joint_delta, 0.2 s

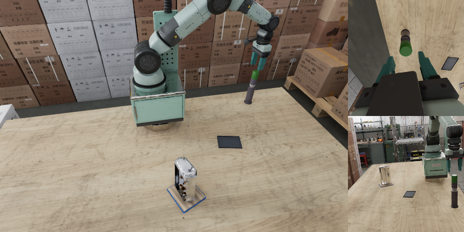R joints -88 47 13 74 -11 61 7, -56 556 251, 0 0 -100, 100 9 0, 58. Camera 904 -67 800, -75 13 -65, 18 98 -1

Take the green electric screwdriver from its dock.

R499524497496496481501500
